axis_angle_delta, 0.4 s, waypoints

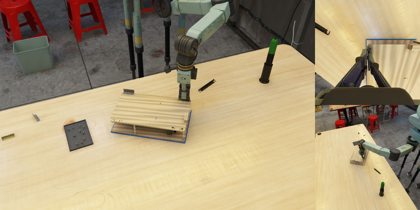R 773 -135 852, 0 0 -100, 85 -53 0, 0. Base. Camera 1670 -549 1713, -70 23 -68, 33 94 -3

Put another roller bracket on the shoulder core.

position: 0.0 0.0 -0.3; rotation: -0.72 0.35 -0.60 0.1; gripper: 1.4
